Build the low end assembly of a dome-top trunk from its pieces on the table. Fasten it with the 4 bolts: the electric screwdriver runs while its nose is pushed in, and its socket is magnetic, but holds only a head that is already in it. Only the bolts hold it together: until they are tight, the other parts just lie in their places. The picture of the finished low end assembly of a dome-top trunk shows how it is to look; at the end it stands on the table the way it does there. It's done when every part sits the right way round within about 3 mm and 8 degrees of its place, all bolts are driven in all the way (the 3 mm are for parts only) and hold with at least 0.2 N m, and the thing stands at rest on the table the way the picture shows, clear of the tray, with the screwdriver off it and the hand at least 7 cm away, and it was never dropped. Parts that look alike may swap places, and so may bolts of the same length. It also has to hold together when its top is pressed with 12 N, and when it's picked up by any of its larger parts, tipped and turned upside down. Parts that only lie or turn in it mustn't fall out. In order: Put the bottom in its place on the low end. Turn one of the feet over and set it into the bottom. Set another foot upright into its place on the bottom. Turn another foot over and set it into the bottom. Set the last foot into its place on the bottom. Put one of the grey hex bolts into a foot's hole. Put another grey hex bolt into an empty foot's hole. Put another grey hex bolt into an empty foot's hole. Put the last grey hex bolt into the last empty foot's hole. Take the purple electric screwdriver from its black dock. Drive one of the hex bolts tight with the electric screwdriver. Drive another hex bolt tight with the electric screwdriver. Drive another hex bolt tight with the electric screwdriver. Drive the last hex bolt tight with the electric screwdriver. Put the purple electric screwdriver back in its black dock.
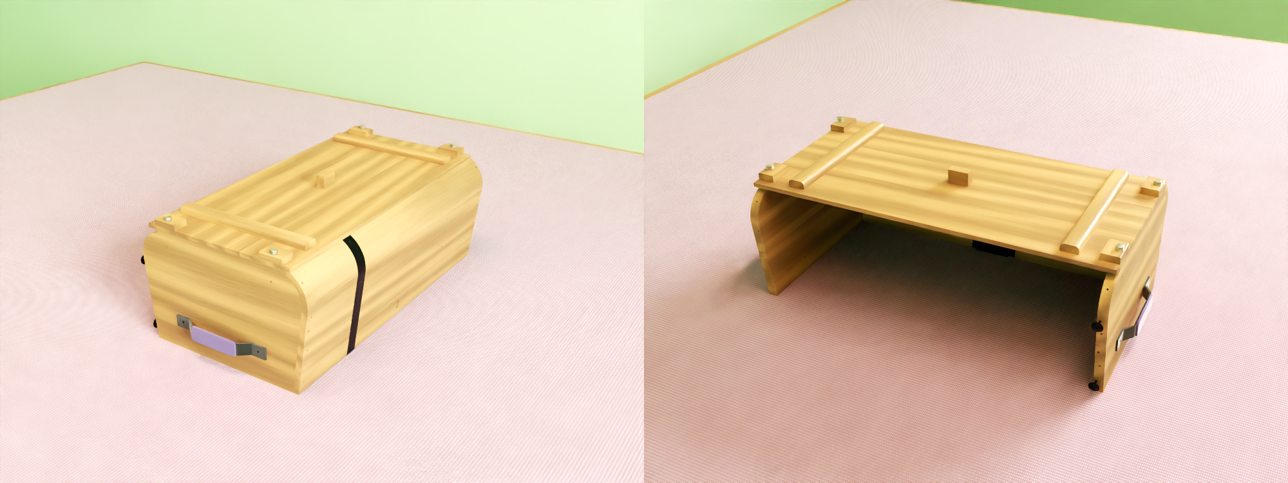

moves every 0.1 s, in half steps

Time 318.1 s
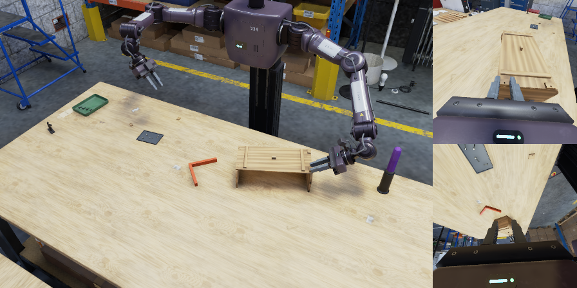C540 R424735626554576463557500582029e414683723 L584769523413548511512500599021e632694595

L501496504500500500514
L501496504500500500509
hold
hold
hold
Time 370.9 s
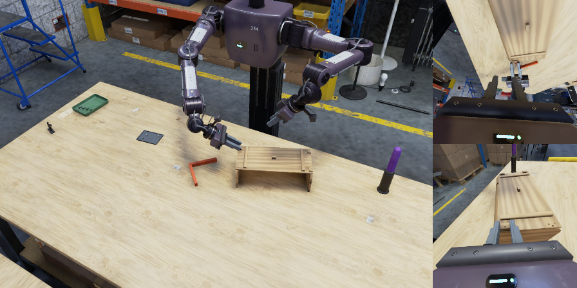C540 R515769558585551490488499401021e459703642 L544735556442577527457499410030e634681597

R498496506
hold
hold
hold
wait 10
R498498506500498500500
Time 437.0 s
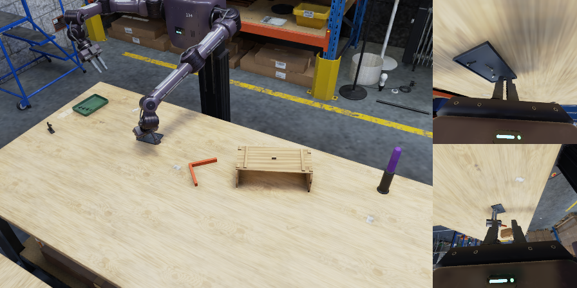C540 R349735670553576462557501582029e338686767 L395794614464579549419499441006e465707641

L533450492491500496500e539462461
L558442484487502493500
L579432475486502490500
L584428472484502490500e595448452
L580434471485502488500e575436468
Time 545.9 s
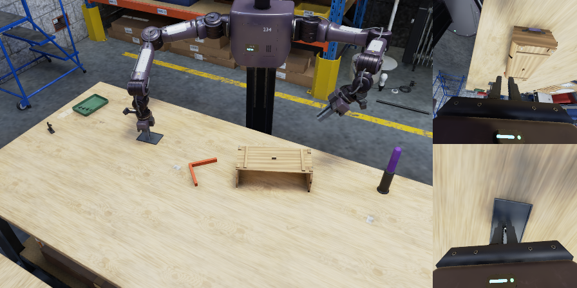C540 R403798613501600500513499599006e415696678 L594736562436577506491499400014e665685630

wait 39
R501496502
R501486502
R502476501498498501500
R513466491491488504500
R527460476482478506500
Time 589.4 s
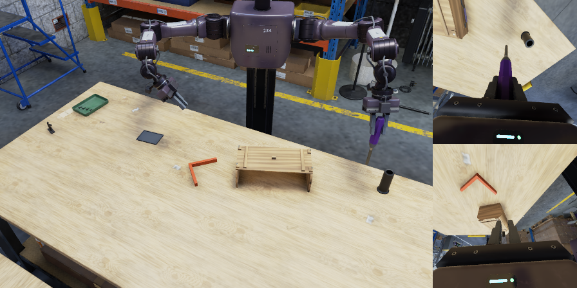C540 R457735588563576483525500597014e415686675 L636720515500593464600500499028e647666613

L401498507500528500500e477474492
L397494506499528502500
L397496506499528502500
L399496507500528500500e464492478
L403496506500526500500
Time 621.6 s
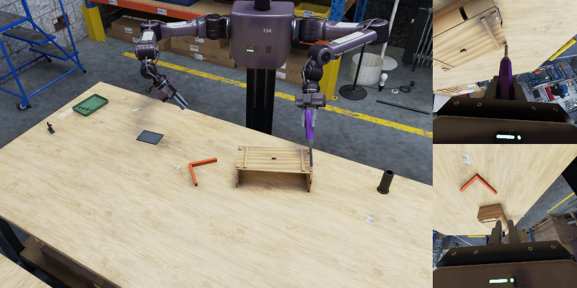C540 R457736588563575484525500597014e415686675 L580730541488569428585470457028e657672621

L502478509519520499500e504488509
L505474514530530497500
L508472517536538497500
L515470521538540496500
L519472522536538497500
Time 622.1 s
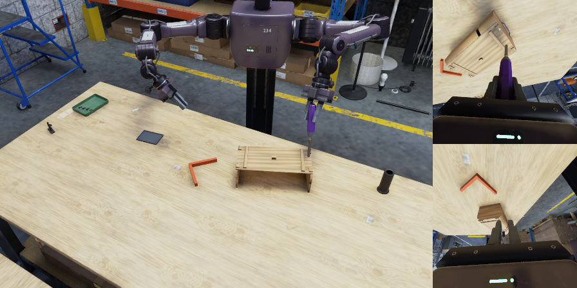C540 R457736588563576483525500597014e415686675 L582724544473586457567485427028e657668623

L521480522532532498500
L516490517523524498500
L510504511515516498500
L504510507509508498500
hold
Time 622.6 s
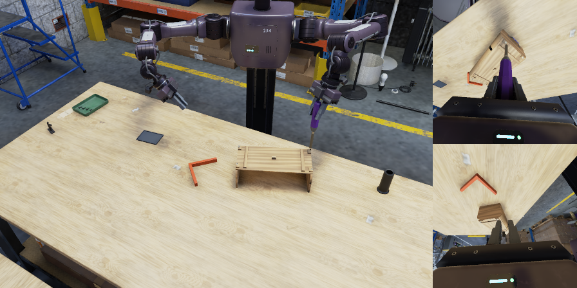C540 R457736588563576484525500597014e415686675 L585723547468593481550500413028e653665620

hold
hold
hold
hold
hold
L501498502
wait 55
L503498505
L505502505499500502500
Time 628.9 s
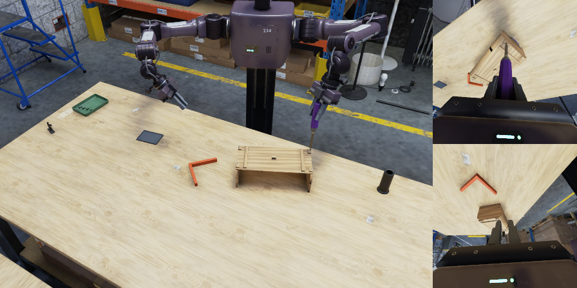C540 R457736588563575484525500597014e415686675 L585724547468593481550500413028e653666620

L505504505e503498503
L504506507
L503506505
L503508505
L503506503
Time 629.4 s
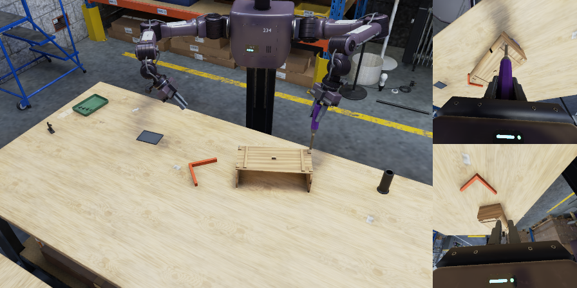C540 R457736588563576484525500597014e415686675 L586726548468593481550500413028e655666621

L501506502
L501504502
L501504502
L501506502
L500508500
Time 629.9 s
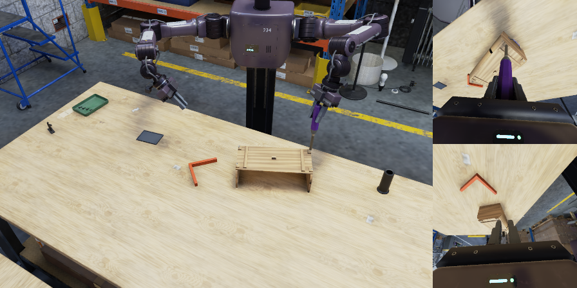C540 R457736588563575483525500597014e415686675 L586727548468593481550500413028e655667621

L499508502
L501506502
hold
hold
hold
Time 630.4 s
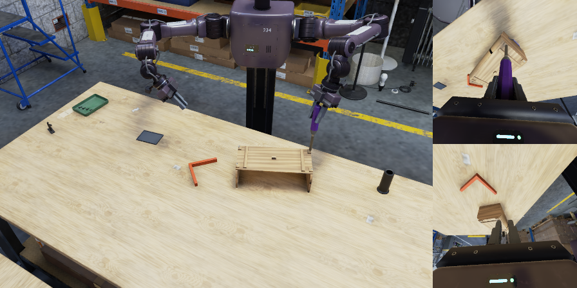C540 R457736588563575483525500597014e415686675 L586728548468593481550500413028e655667621

L499506504
hold
L501506502
hold
hold
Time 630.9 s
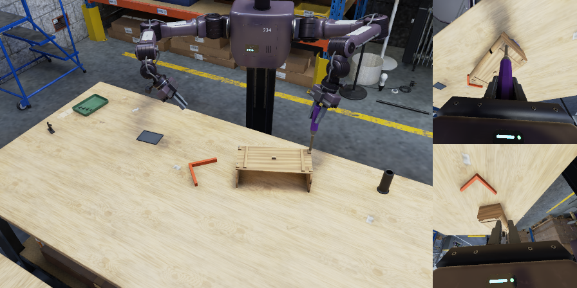C540 R457736588563575483525500597014e415686675 L586728548468593481550500413028e655667621

L499506502
hold
L501506502
hold
L502506501
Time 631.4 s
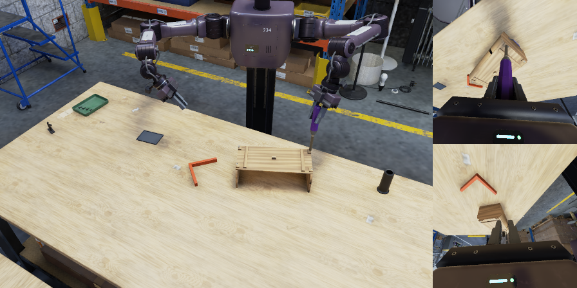C540 R457736588563575483525500597014e415686675 L586728548468593481550500413028e655667621

hold
L501506502
hold
L501506502
hold
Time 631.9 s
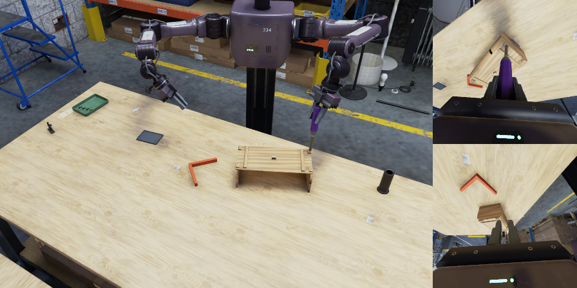C540 R457736588563575483525500597014e415686675 L586729548468593481550500413028e655667620

L501506502
hold
L501506502
hold
hold
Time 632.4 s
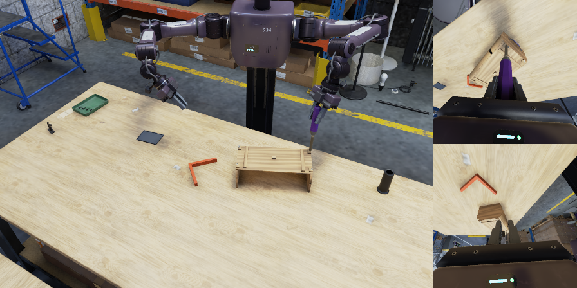C540 R457736588563575483525500597014e415686675 L586729548468593481550500413028e655667620

hold
L501506502
hold
L502506501
hold
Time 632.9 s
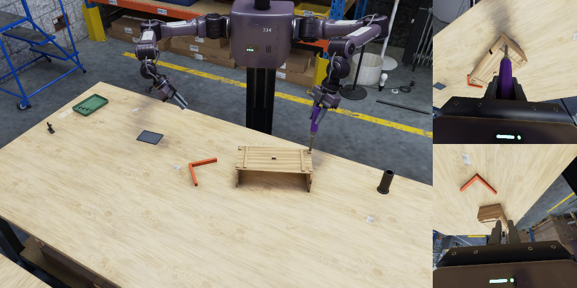C540 R457736588563575483525500597014e415686675 L586729548468593481550500413028e655667620

L502508501
hold
hold
L501506502
L501508502
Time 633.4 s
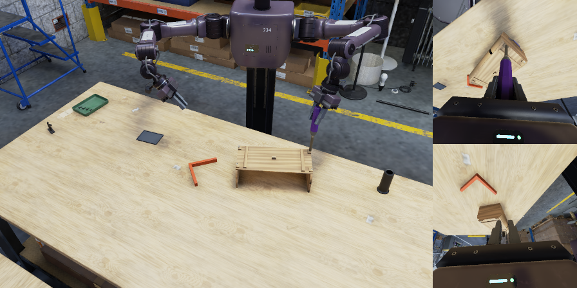C540 R457736588563575483525500597014e415686675 L586729548468593481550500413028e655667620

hold
hold
hold
L501508502
hold
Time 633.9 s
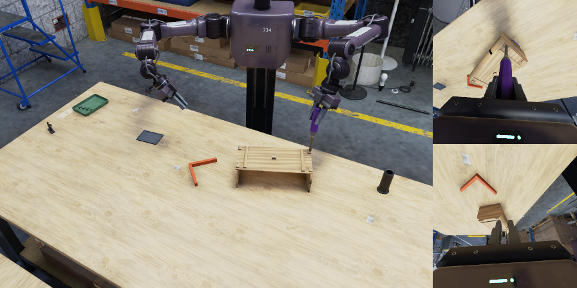C540 R457736588563575483525500597014e415686675 L586730548468593481550500413028e655668620

hold
hold
L501508502
hold
L501508502
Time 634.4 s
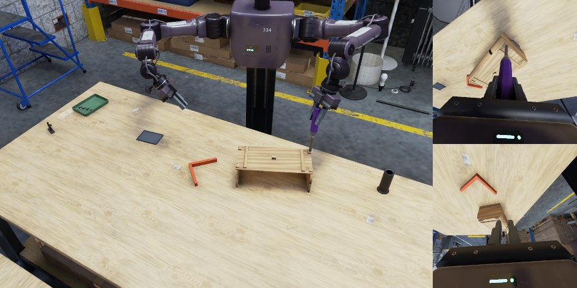C540 R457736588563575483525500597014e415686675 L586730548468593481551500414028e655668620

hold
hold
L501508502
hold
hold
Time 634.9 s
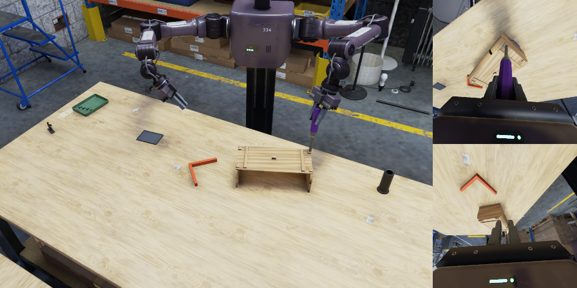C540 R457736588563575483525500597014e415686675 L586730548468593481550500413028e655668620

hold
hold
hold
hold
L501508502
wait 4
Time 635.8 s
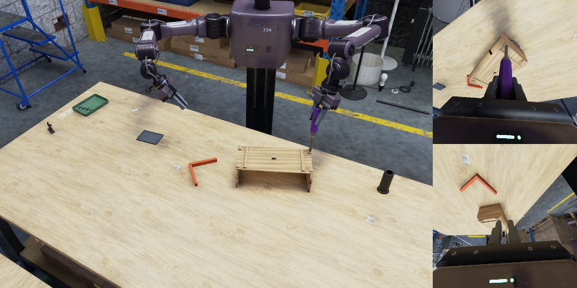C540 R457736588563575483525500597014e415686675 L586730548468593481550500413028e655668620

hold
hold
hold
hold
hold
hold
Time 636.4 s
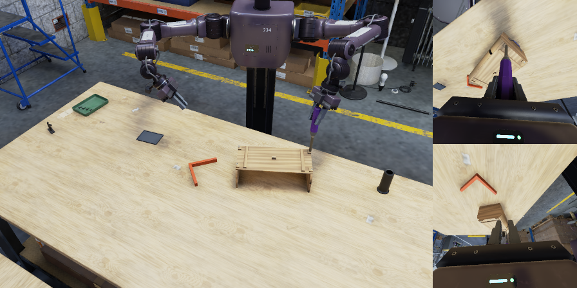C540 R457736588563575483525500597014e415686675 L586730548468593481550500413028e655668620

hold
hold
hold
hold
hold
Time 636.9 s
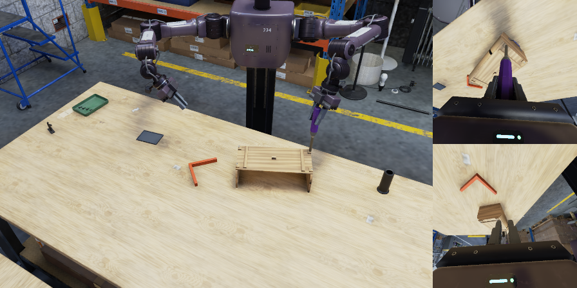C540 R457736588563575483525500597014e415686675 L586730548468593481550500413028e655668620

hold
hold
L501502502
L501494502
L502494501
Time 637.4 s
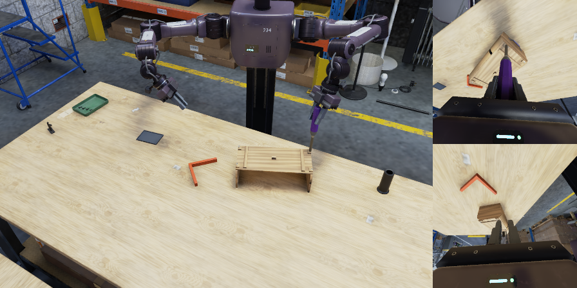C540 R457736588563575483525500597014e415686675 L586729548468593481550500413028e655668620

hold
L501498502
hold
hold
hold
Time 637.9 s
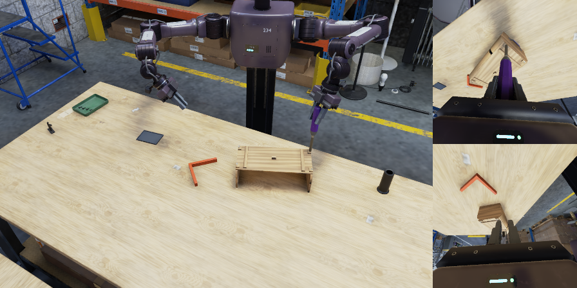C540 R457736588563575483525500597014e415686675 L586729548467593482550500413028e655668620

hold
hold
hold
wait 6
L501500502
L501506502
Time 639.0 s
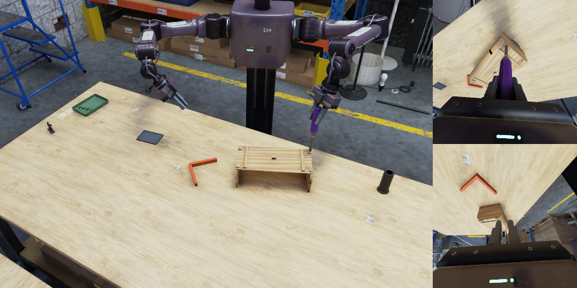C540 R457736588563575483525500597014e415686675 L586729548467593481550500413028e655668620

L501514502
L503514503
hold
hold
L502510501500502500500
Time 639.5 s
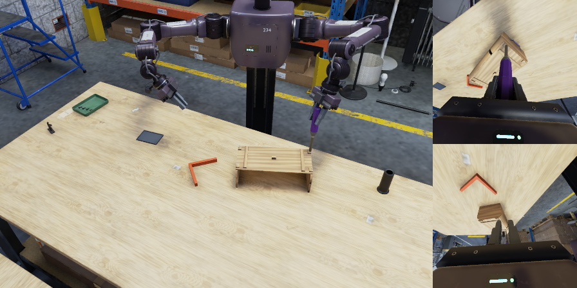C540 R457736588564575483525500597014e415686675 L586730548467593481550500414028e655668621

hold
hold
hold
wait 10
L501506502498500499500
L498500508494500498500
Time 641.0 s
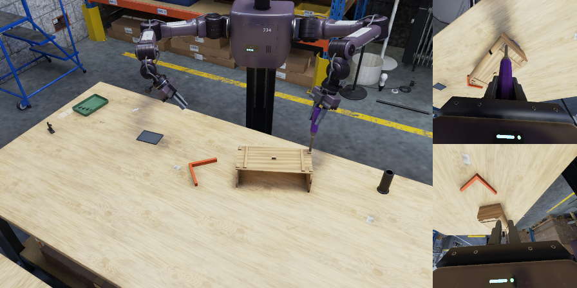C540 R457736588563575483525500597014e415686675 L586730548468593481550500413028e655668620

L495496513491500496500
L487498528482500489500
L479504540473500485500
L476508543471502484500
L479510542473502485500e501492504
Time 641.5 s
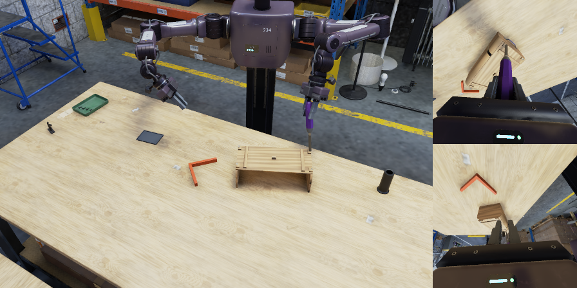C540 R457735589563575483525500597014e415686675 L581730557480590461548475416028e658668624

L479514540473500485500
L480516538474500487500
L484514531480502489500
L488508524486502492500
L494498515493500496500
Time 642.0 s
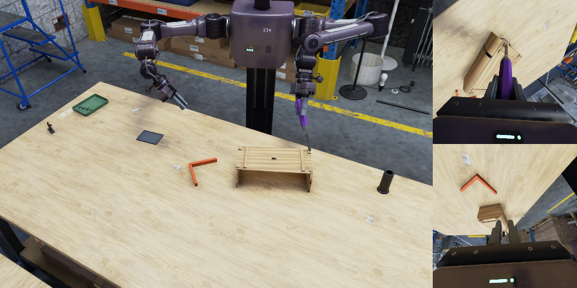C540 R457736588564575484525500597014e415686675 L576734565490581443544452424028e655665621

L498488508
L501488502
hold
hold
hold
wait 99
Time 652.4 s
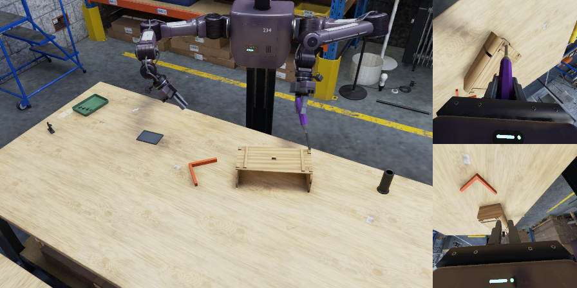C540 R457736588563575484525500597014e415686675 L576732565490582443544452424028e654665621

L501494502
L501488502
L493480502502502501500
L479474501506506502500
L453472498510512503500
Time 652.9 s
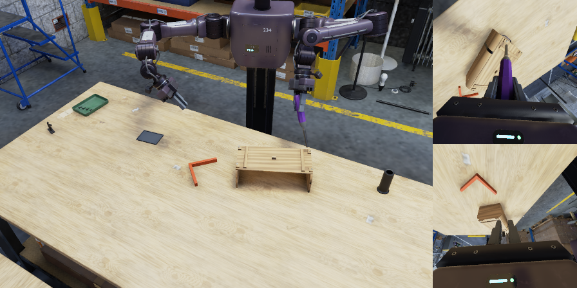C540 R457736588563576483525500597014e415686675 L572728565487583446542455421028e653663620

L427472495515518504500e454470471
L411478493519520505500
L406482494519522507500
L407488492519522507500e434484460
L408490488519520507500
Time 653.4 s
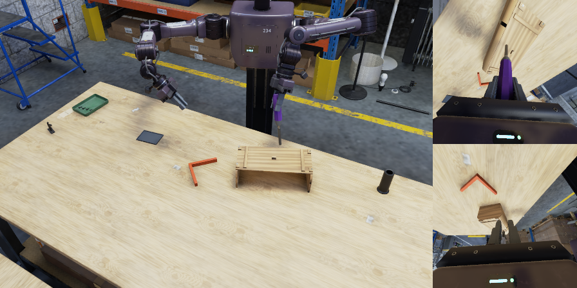C540 R457736588563575483525500597014e415686675 L550724563475590464528471408028e638656611

L406490488519520507500
L403488491519522507500
L405490492517522505500e413496469
L409494493517520505500
L419496493517518506500
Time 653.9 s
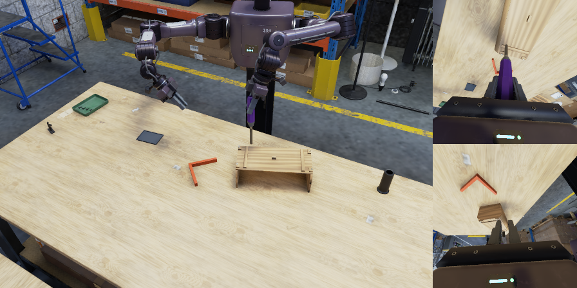C540 R457736588563575483525500597014e415686675 L520722559465593490507492401028e614655601

L433498495515516506500
L453500496509510504500
L475504500505506503500
L491504502
L499502502
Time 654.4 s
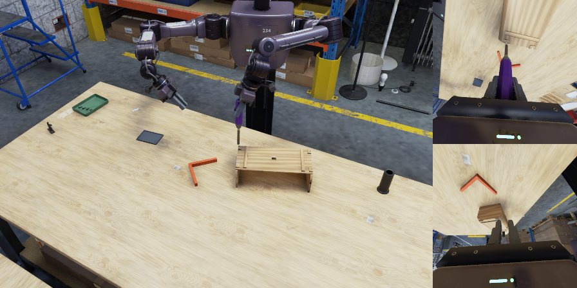C540 R457736588564575483525500597014e415686675 L510724558462593500500500400028e602658599

hold
hold
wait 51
L503498503
L505502503
L507506504
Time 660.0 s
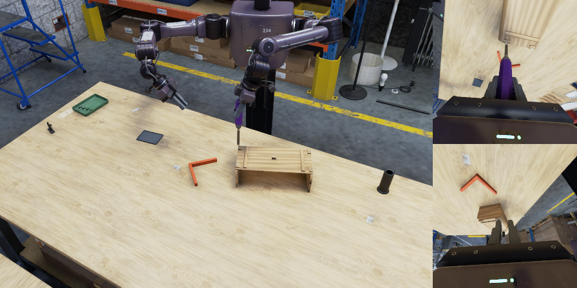C540 R457736588564575483525500597014e415686675 L510724558462593499500499400028e602658599

L507508504
L507508504e494500500
L505508503
L503506503500500500500
L503506503
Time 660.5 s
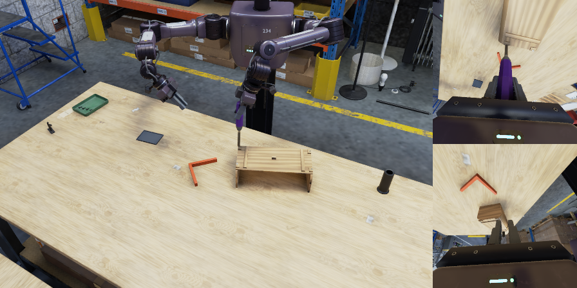C540 R457736588564575483525500597014e415686675 L511727559462592499500499400028e603659599

L503508503
L503508503
L503510503
L503510503
hold
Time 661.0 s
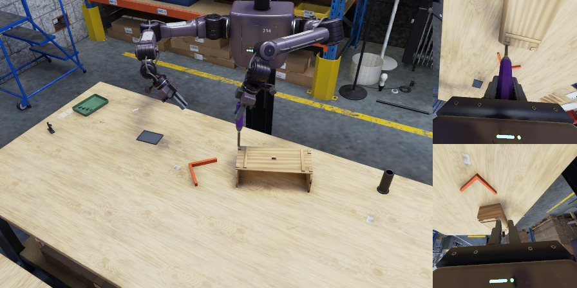C540 R457736588564575483525500597014e415686675 L511728559462592499500499400028e603659598

L501508502
hold
hold
L501506502
hold
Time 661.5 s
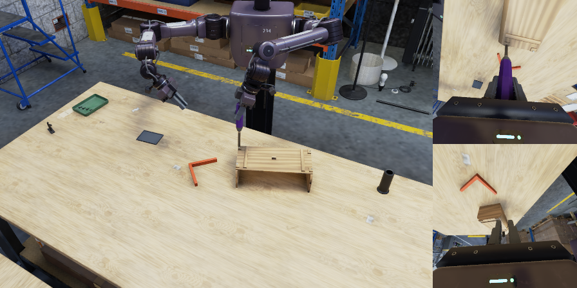C540 R457736588564575483525500597014e415686675 L511728559463593500500500400028e602659598

L501508502
hold
hold
hold
hold
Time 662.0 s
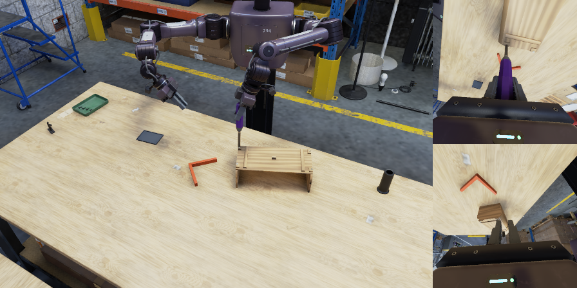C540 R457736588564575483525500597014e415686675 L511728559463593500500500400028e602659598

hold
L501508502
hold
hold
hold
